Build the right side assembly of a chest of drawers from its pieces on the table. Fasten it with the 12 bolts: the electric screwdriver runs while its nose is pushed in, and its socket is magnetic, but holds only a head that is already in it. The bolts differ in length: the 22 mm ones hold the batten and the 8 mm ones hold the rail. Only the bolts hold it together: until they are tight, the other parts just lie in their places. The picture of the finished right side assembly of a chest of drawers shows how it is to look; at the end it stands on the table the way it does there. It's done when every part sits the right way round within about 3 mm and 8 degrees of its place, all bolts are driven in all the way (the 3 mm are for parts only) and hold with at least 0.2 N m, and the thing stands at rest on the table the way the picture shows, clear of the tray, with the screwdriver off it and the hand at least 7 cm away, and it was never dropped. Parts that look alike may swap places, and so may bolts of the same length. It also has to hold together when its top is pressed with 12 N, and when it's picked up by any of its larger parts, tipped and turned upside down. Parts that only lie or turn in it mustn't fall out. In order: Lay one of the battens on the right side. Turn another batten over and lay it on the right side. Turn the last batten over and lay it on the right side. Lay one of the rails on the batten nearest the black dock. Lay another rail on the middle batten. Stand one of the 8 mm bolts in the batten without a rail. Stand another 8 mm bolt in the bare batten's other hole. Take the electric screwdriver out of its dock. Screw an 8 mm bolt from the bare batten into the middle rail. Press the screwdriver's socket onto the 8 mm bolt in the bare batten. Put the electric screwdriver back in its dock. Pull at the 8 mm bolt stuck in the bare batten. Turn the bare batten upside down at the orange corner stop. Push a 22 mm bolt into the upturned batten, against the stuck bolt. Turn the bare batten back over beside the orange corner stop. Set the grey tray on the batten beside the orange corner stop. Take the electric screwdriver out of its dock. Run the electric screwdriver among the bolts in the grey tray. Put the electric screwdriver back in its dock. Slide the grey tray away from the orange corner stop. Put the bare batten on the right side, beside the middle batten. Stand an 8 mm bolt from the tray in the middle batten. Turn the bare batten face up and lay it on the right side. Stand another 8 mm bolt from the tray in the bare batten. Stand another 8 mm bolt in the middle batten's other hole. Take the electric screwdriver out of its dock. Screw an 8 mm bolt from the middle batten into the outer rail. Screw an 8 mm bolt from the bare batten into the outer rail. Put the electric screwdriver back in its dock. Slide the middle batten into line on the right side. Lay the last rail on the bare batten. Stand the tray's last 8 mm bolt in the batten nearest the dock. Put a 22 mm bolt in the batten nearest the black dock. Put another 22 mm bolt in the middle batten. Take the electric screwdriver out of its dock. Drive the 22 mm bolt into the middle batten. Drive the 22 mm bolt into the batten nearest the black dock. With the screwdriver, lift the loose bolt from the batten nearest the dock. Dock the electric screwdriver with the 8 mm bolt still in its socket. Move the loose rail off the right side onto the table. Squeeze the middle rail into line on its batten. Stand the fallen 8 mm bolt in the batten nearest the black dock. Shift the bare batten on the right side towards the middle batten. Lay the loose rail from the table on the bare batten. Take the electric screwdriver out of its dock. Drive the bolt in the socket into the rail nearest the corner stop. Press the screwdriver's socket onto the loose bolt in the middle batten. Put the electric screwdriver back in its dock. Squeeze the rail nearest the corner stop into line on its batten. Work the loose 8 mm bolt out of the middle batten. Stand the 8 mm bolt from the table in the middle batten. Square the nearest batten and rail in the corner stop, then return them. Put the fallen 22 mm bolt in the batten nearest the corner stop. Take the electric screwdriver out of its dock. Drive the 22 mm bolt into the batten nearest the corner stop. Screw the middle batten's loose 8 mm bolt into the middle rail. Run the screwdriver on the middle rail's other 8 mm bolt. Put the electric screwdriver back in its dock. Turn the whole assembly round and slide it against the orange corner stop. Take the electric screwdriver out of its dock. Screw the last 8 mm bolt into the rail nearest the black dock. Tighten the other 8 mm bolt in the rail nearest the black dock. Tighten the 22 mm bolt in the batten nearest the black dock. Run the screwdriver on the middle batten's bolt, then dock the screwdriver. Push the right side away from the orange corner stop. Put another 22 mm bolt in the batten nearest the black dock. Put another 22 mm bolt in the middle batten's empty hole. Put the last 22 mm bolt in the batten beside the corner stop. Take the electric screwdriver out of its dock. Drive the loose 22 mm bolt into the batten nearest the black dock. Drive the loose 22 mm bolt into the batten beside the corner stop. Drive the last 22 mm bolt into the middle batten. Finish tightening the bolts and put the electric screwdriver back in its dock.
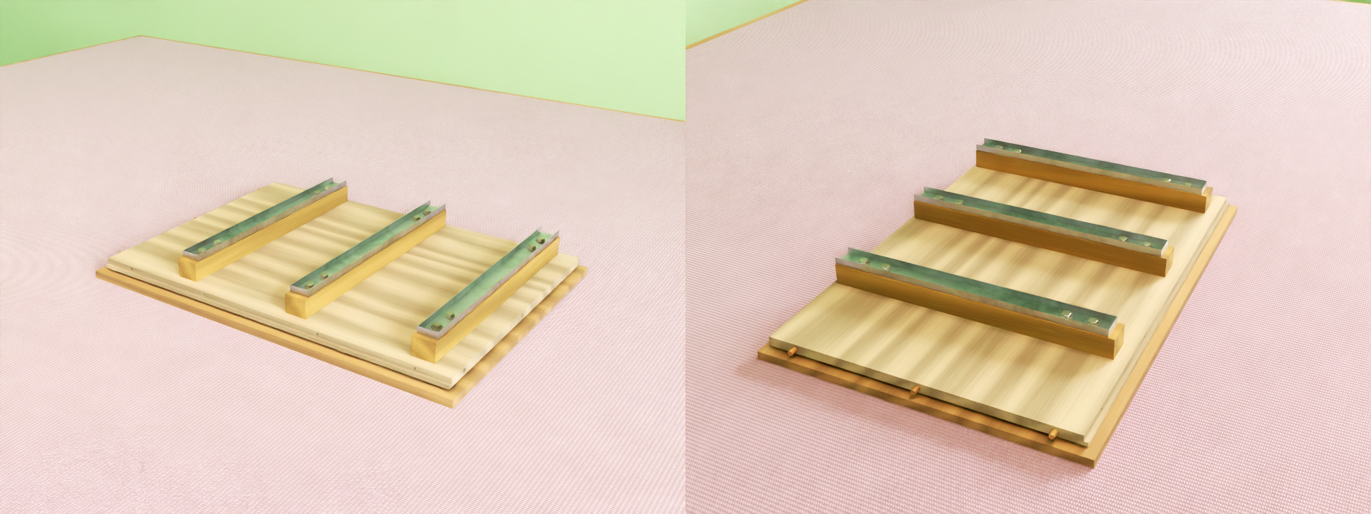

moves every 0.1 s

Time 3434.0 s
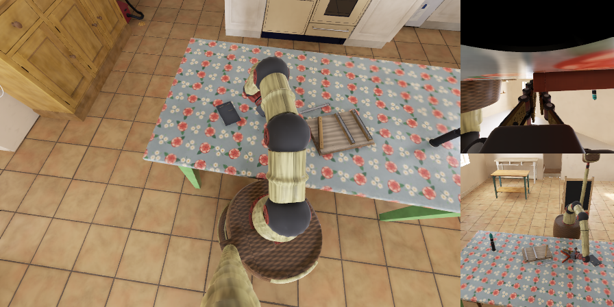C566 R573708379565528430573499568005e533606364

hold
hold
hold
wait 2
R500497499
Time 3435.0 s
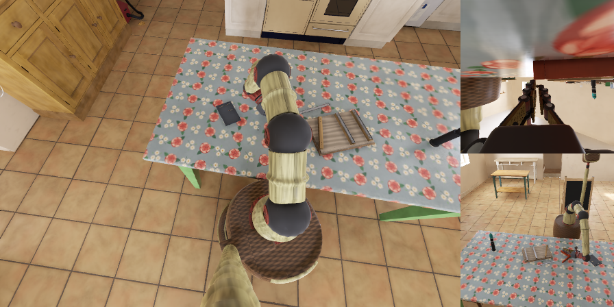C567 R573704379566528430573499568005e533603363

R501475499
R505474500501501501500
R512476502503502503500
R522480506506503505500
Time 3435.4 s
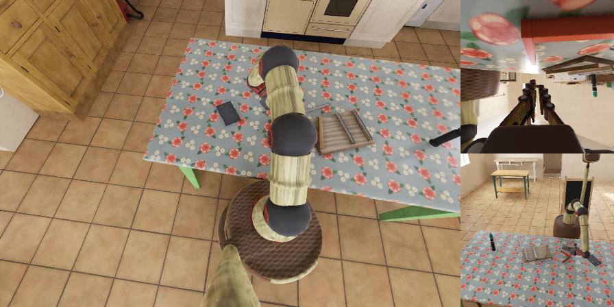C567 R576694381563533430574499567005e535594360

R532487507509505507500
R542492509511506509500
R548495511513507511500
R550496513515507511500
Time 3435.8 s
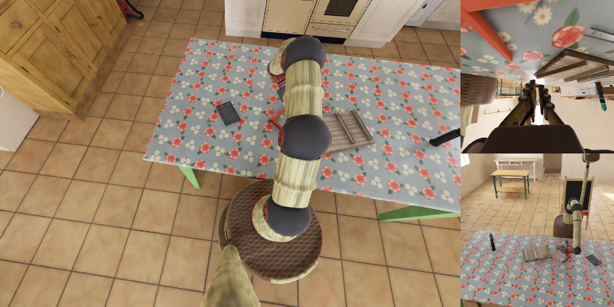C567 R592692385553549431580499560005e549585356

R551496512516507510500
R550496511516507509500
R550498511516507509500
R550499512517506509500
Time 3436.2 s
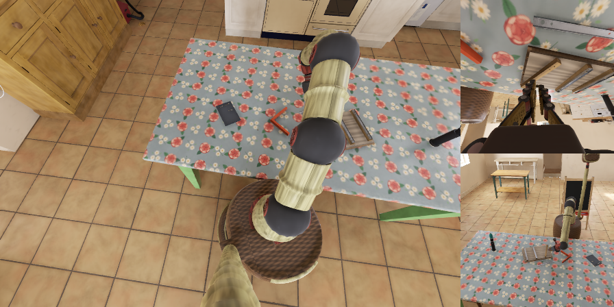C566 R613691390536571440586499551005e565579351

R551499512517506509500
R551498511517507508500
R551499510517507507500
R550499510518507507500
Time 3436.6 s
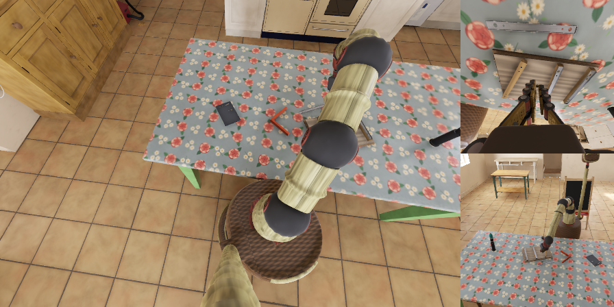C566 R638691397519589458592499540005e581578345

R551499510518507507500
R551499511518507506500
R550501511519507505500
R547502511518507505500
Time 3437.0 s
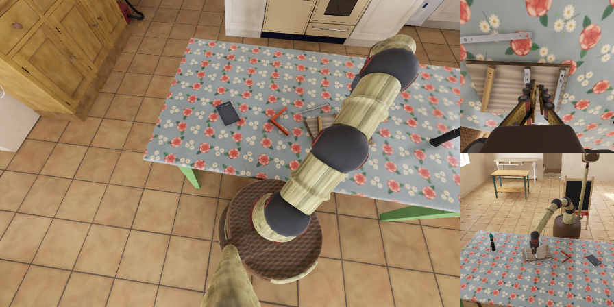C566 R660692402507598481596499529005e595580338

R544504510517506504500
R536508508514505503500
R526510506510504502500
R515512504507502501500
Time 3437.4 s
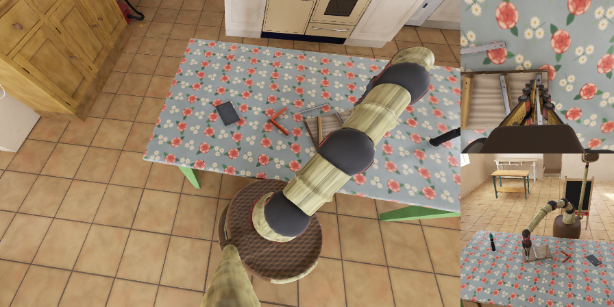C566 R674696406501600498597499522005e606587335

R506513500504501500500
R500510499
R498506498
R499503498
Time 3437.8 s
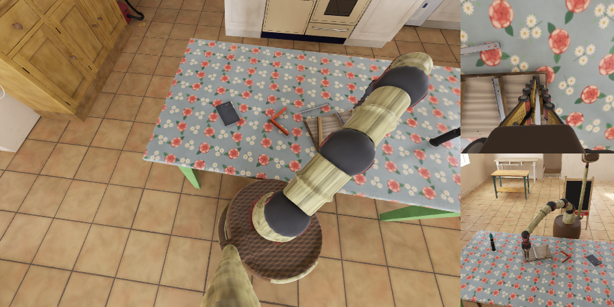C566 R675700406501600500598499522005e608589334

R499501499
R499500499
hold
hold
hold
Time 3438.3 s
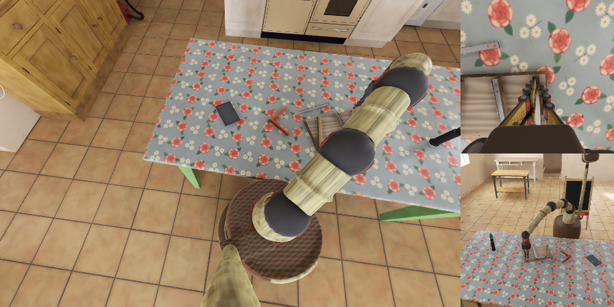C566 R675701406501600500598499522005e608590335

hold
hold
hold
hold
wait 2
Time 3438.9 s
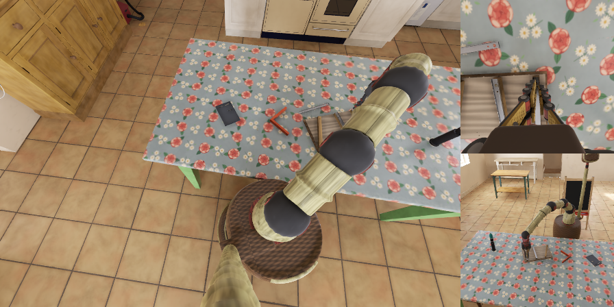C566 R675701406501600500598499522005e608590335

hold
hold
hold
hold
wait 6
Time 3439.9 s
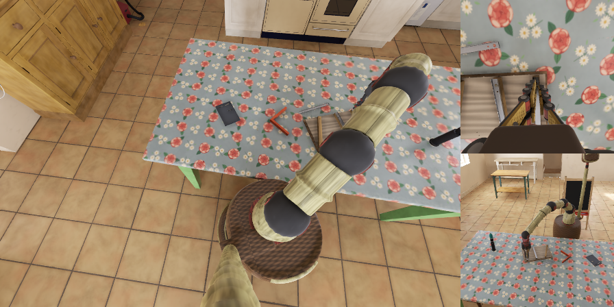C566 R675701406501600500598499522005e608590335

hold
hold
hold
hold
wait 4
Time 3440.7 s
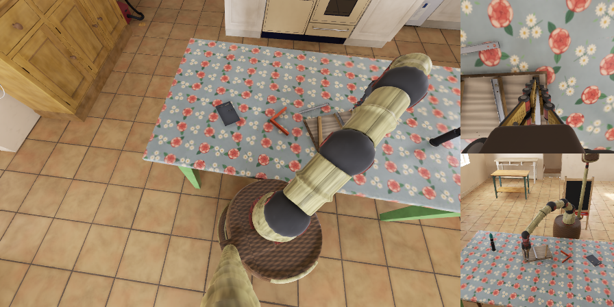C566 R675701406501600500598499522005e608590335

hold
hold
hold
hold
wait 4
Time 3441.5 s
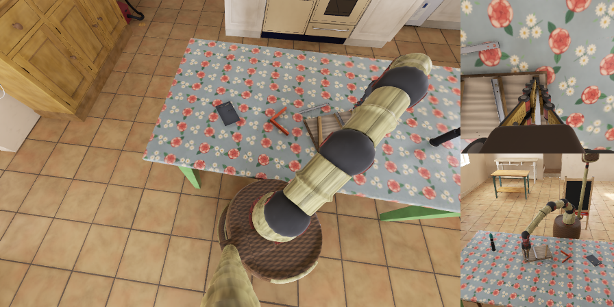C566 R675701406501600500598499522005e608590335

hold
hold
hold
hold
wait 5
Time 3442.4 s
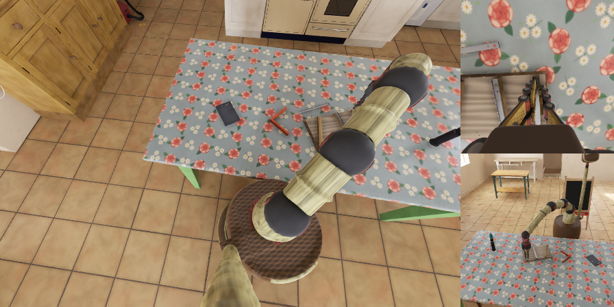C566 R675701406501600500598499522005e608590335

hold
hold
hold
hold
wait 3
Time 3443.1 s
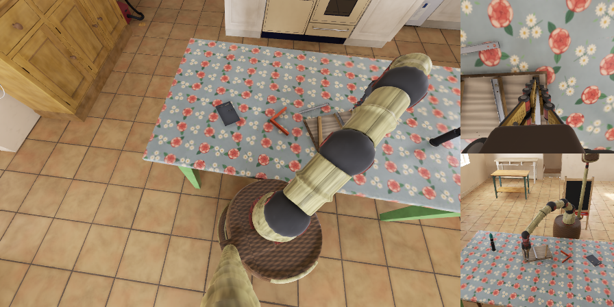C566 R675701406501600500598499522005e608590335

hold
hold
hold
hold
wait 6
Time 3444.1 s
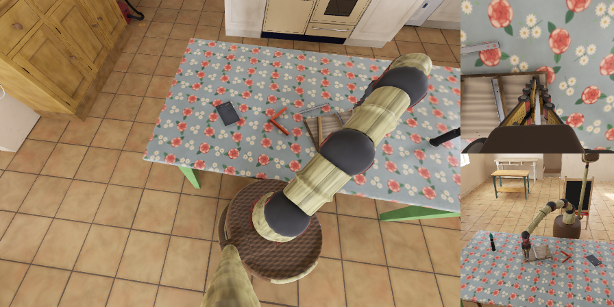C566 R675701406501600500598499522005e608590335

hold
hold
hold
hold
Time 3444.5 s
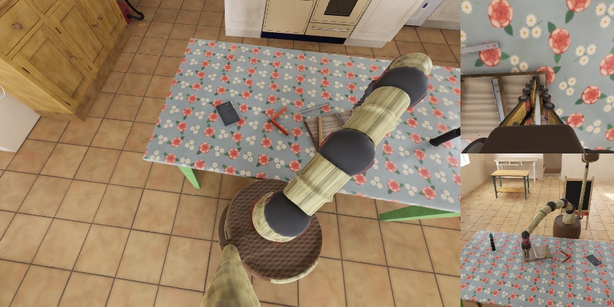C566 R675701406501600500598499522005e608590335

hold
hold
hold
hold
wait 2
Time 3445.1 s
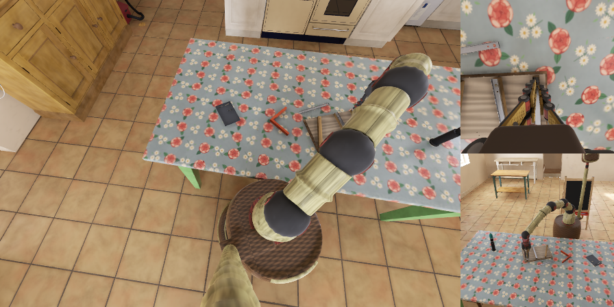C566 R675701406501600500598499522005e608590335

hold
hold
hold
hold
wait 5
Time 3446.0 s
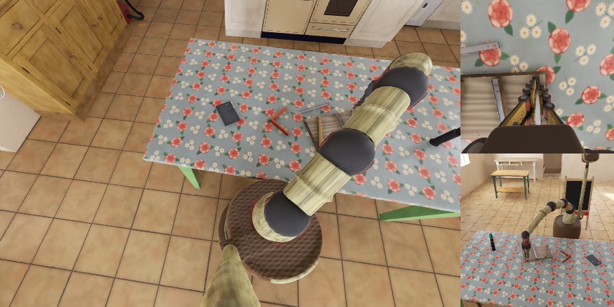C566 R675701406501600500598499522005e608590335

hold
hold
hold
hold
hold
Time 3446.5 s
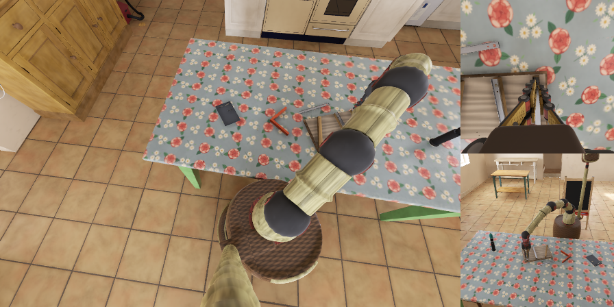C566 R675701406501600500598499522005e608590335

hold
hold
hold
hold
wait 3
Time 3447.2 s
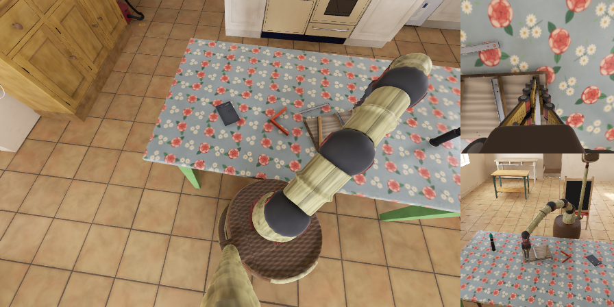C566 R675701406501600500598499522005e608590335

hold
hold
hold
hold
hold
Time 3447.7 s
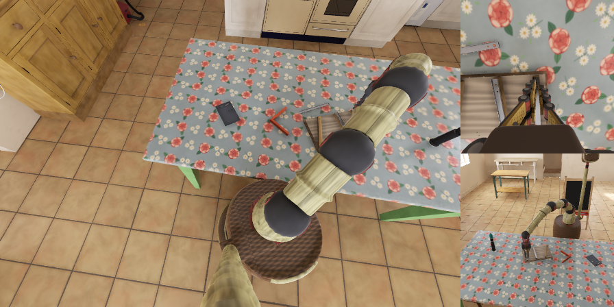C566 R675701406501600500598499522005e608590335

hold
hold
hold
hold
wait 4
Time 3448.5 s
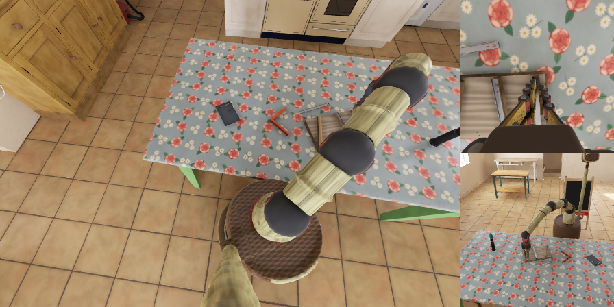C566 R675701406501600500598499522005e608590335

hold
hold
hold
hold
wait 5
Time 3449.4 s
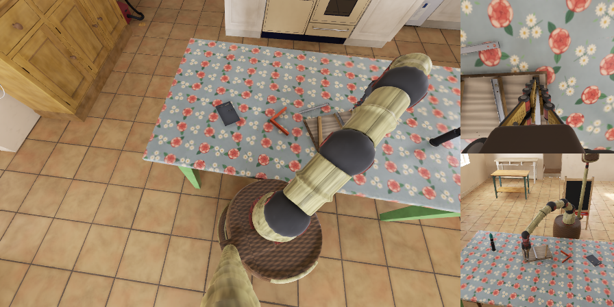C566 R675701406501600500598499522005e608590335

hold
hold
hold
hold
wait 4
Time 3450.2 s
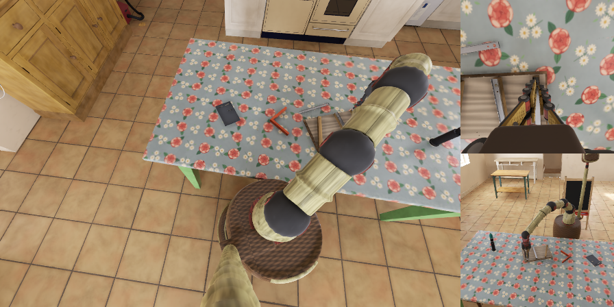C566 R675701406501600500598499522005e608590335

hold
hold
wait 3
R499497499
hold
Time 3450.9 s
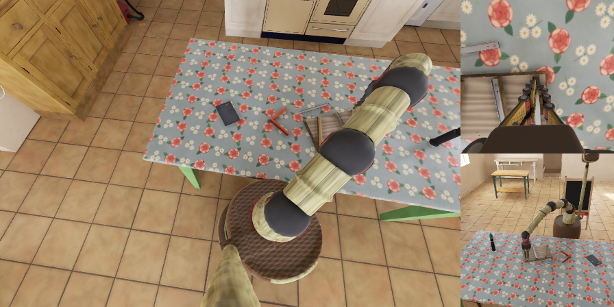C566 R675701406501600500598499522005e608590335

R498497500
hold
hold
hold
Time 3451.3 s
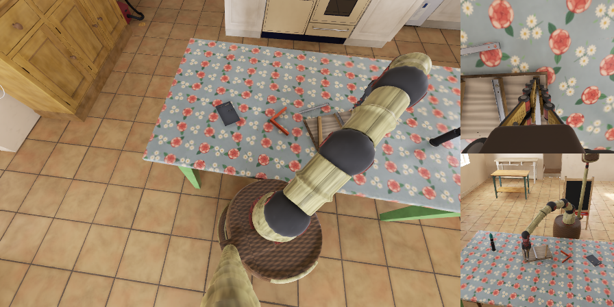C566 R675700406501600500598499522005e608589335

hold
hold
hold
hold
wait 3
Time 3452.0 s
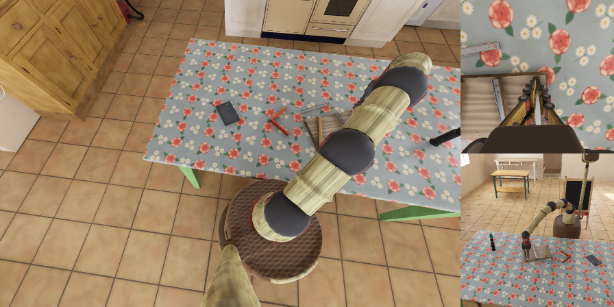C566 R675700406501600500598499522005e608589335

hold
hold
hold
hold
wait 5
